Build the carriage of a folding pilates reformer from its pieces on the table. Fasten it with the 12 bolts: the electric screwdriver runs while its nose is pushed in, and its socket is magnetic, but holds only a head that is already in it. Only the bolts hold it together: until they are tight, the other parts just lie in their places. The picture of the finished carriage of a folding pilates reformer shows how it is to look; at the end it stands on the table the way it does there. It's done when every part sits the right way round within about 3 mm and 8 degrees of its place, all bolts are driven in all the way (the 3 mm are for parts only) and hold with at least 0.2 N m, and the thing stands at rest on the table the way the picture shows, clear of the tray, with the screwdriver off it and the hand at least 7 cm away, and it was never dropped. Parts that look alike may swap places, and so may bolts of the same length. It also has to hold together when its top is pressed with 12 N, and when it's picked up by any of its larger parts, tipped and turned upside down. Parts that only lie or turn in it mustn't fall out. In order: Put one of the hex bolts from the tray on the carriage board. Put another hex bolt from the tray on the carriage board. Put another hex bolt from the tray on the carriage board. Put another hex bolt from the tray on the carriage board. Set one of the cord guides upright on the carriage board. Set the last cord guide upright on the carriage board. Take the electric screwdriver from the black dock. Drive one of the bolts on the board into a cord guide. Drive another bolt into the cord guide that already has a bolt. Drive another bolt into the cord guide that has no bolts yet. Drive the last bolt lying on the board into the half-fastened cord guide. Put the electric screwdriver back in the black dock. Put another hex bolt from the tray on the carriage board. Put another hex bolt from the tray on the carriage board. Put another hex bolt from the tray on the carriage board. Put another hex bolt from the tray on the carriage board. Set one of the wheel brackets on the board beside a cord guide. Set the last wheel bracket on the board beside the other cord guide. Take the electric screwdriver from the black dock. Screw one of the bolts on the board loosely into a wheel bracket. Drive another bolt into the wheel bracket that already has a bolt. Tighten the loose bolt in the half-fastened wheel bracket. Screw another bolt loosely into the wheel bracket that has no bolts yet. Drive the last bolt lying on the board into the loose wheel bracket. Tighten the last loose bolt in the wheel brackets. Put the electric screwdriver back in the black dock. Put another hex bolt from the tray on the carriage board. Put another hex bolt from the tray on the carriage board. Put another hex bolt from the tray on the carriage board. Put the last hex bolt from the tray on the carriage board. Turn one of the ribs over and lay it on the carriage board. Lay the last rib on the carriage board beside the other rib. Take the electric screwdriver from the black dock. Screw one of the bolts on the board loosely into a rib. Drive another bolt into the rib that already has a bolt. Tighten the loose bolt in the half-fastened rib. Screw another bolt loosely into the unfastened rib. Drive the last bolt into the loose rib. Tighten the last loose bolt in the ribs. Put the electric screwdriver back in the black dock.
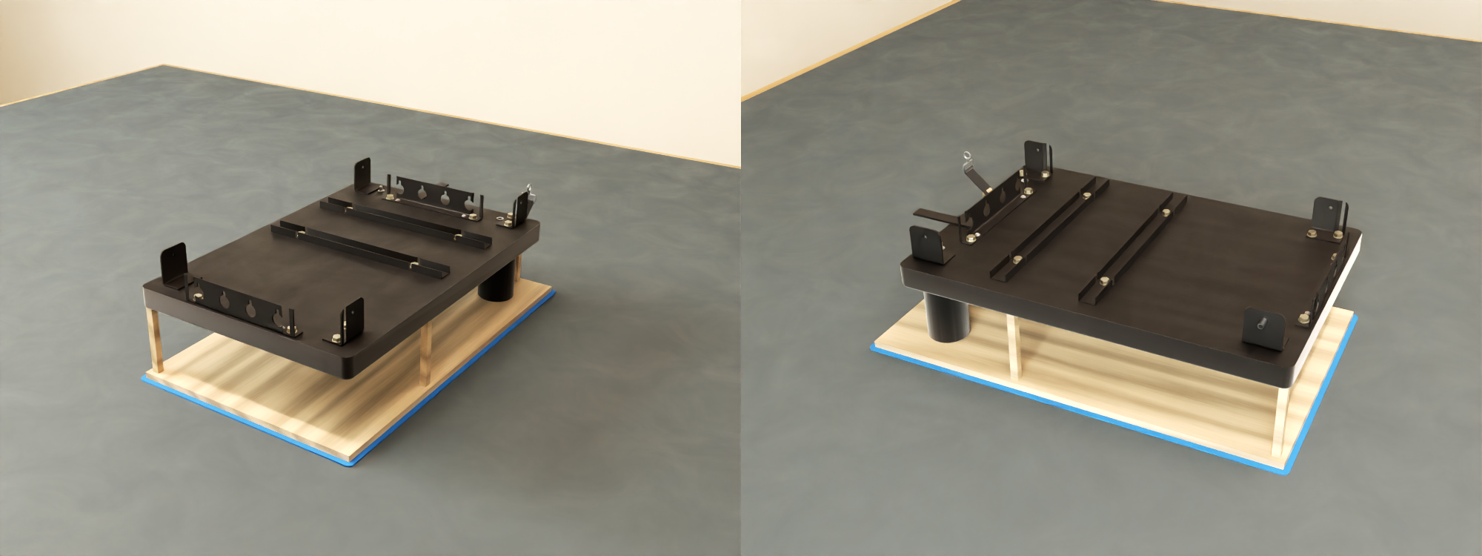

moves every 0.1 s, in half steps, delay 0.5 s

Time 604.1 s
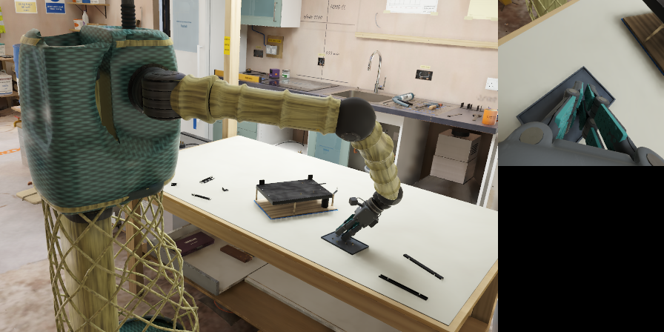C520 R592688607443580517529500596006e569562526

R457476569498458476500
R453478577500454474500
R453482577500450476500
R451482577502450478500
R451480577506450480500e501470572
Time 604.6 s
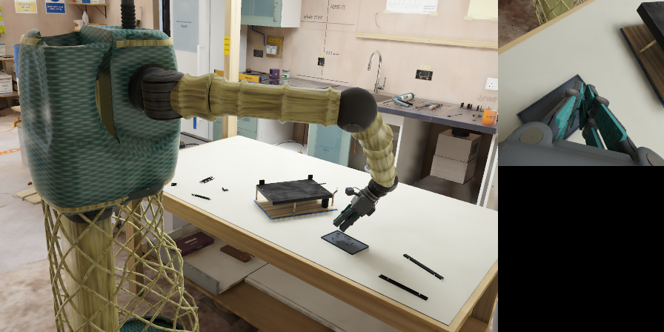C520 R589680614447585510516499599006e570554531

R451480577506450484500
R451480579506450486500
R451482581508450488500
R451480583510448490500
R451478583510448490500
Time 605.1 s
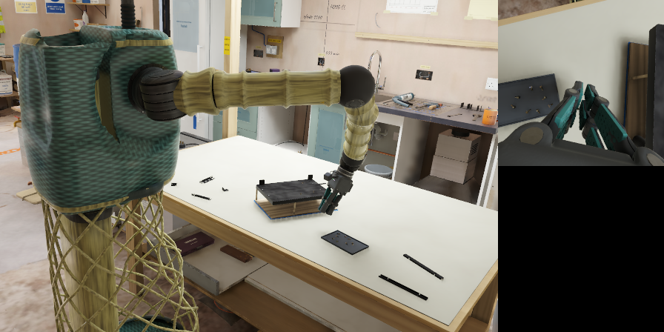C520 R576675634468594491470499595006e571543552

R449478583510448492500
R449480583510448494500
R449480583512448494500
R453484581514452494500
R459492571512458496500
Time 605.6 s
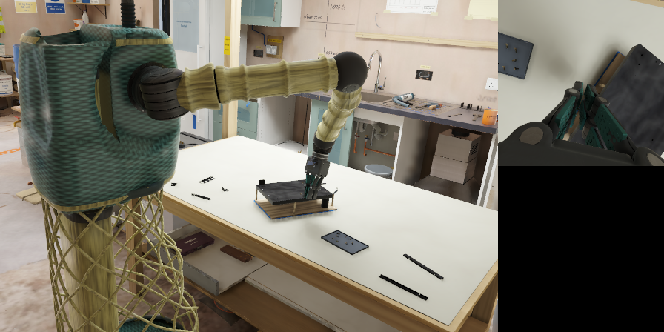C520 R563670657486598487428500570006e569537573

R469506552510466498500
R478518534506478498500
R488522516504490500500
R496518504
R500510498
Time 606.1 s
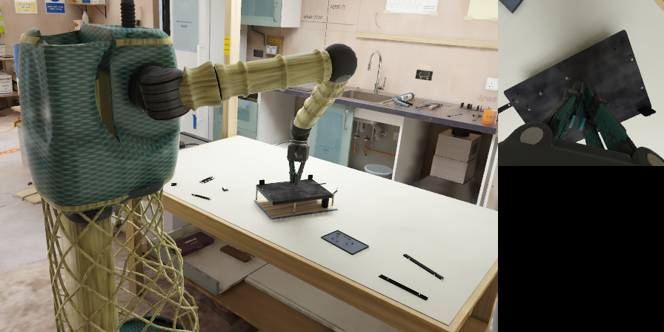C520 R550665679498600493404500528006e565535590

hold
R500500500
hold
hold
hold
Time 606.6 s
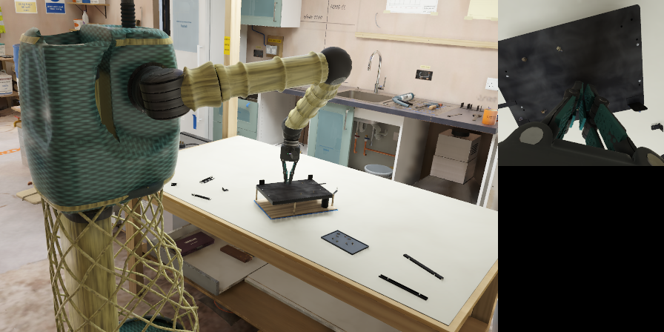C520 R546669686499600497401500514006e565538594

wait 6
R500500502
R500504506
R502508510
R502510512
R500510510
R498510506
R498510504
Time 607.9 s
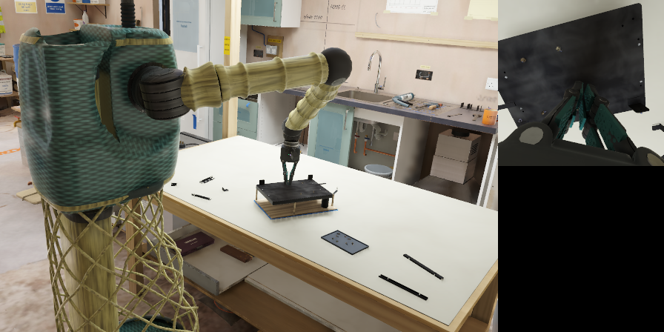C520 R546669686499600497401500514006e565539595

R498508502500500498500
R500506502
R500504502
R500504500
R500504500
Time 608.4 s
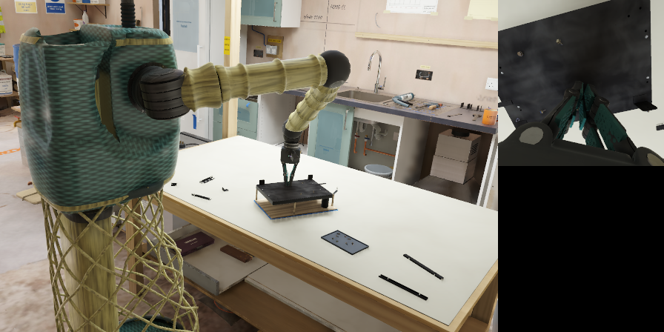C520 R546672689499600497401500514006e564541597

hold
R500500500
R500500500
hold
hold
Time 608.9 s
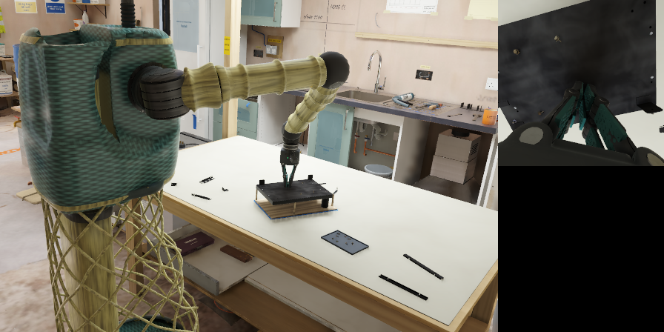C520 R546674689500600497401501514006e564542598

hold
hold
R500500500500500500506
hold
hold
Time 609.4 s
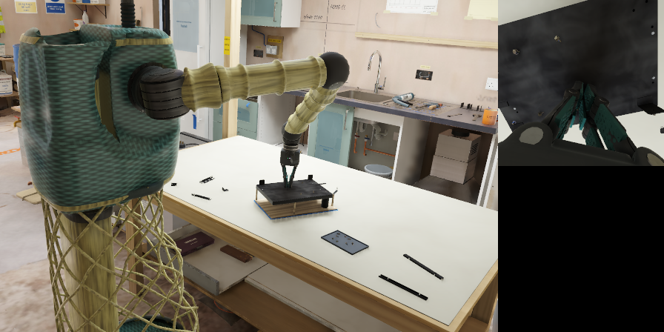C520 R547674689500600497401501514006e564542598

hold
hold
hold
R498500500
R498498500
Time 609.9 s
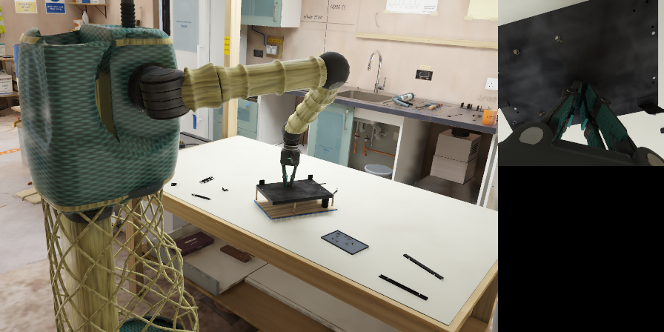C520 R547674689500600497401501515012e564542598

R500492500
R500484496
R498478490
R498478488
R498482490
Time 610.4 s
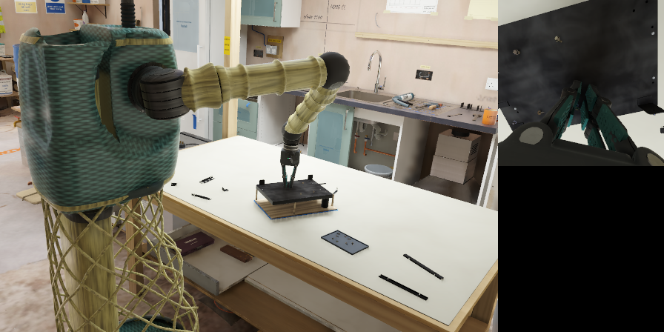C520 R546674689500600497401501514013e564542598

R498490494
hold
hold
hold
hold
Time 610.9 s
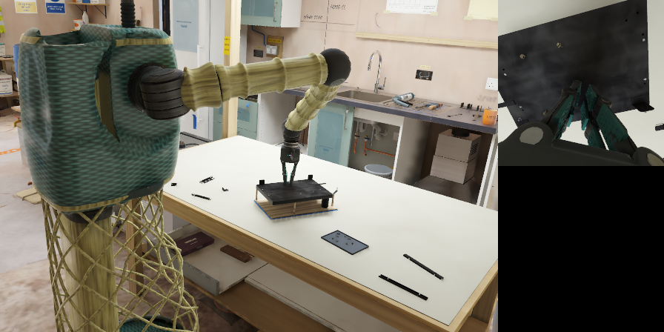C520 R546669687500600497401501514013e565538595

hold
hold
hold
hold
hold
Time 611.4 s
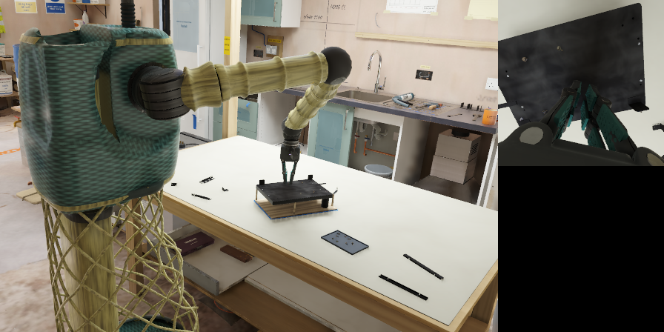C520 R546669686500600497401501514013e565538595

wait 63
R500496500
R502490500
R500486500
R498486500
R498488500
R500490500
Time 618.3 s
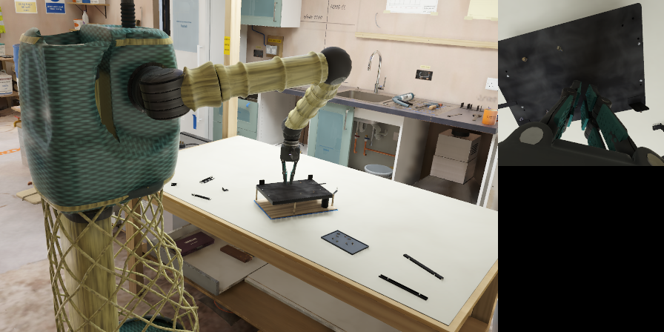C520 R546669686500600497401501514013e565537594

R500494500
hold
hold
hold
hold
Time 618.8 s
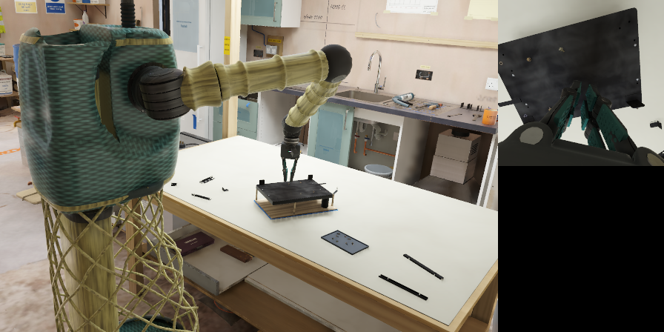C520 R546665686500600497401501514013e565535593

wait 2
B500500502
R492500510500498500500 B500500512
R478500530500494500500 B500500528
R463500552500490500500 B500500543
R451500563498488500500 B500500556
R451500555498488500500 B500500563
R458498539500490500500 B500500565
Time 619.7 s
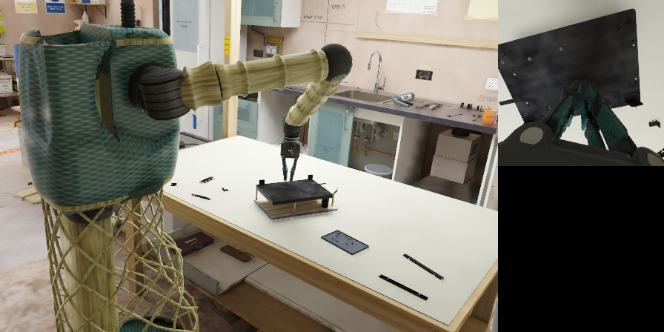C520 R544665689500600497401500512013e564535597

R478498520 B500500562
R498500502 B500500555
R518500486502504500500 B500500542
R540498471502508500500 B500500526
R559498457500512500500 B500500510
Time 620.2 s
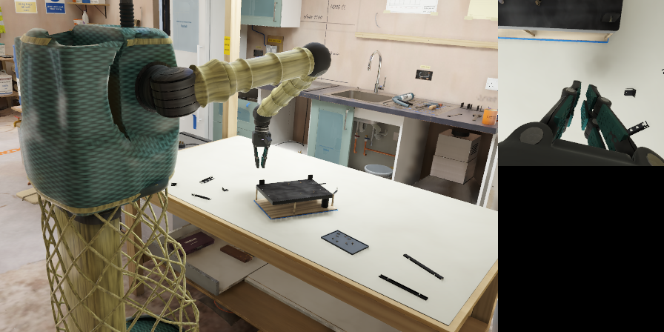C520 R507665730501600496402500481013e552538644

R567498455500512500500
R554500463500510500500
R530500480500506500500
R512500492
hold
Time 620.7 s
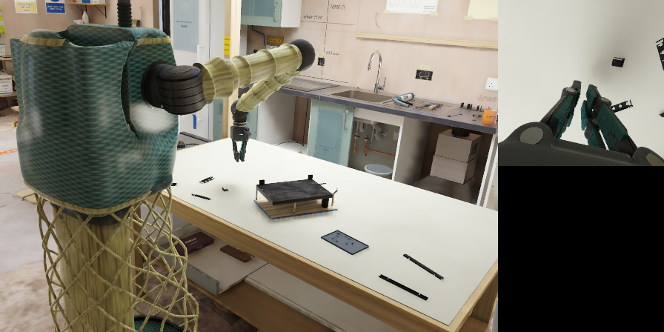C520 R495665739502600497404501473013e548536659

hold
hold
hold
hold
hold
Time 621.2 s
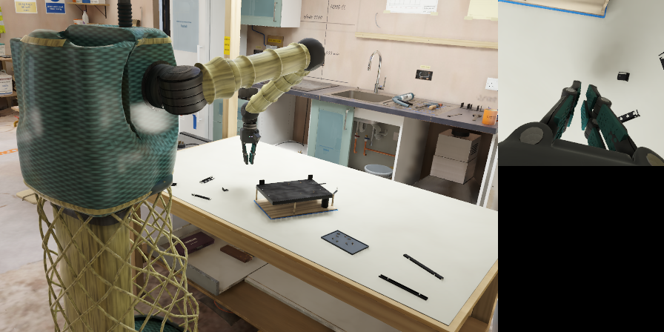C520 R503665733501600497402501478013e553535653

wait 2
R498500498500500500504
R492502492500496500500
R484502484500490500500
R468506472500484500500
R453512461502478500504
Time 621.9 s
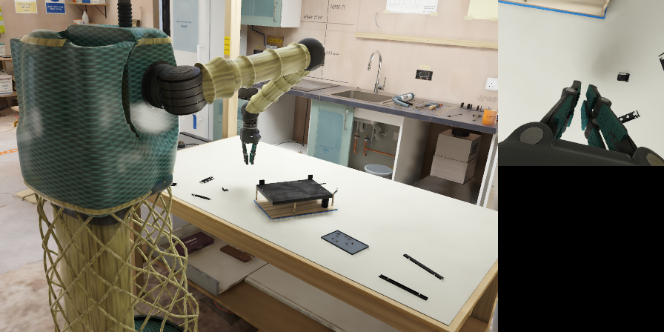C520 R503665733501600497402501478013e553535653

R441516449502470500500
R435518443502466502503
R433518439500466502500
R431518437500466500503
R429518437500464500500
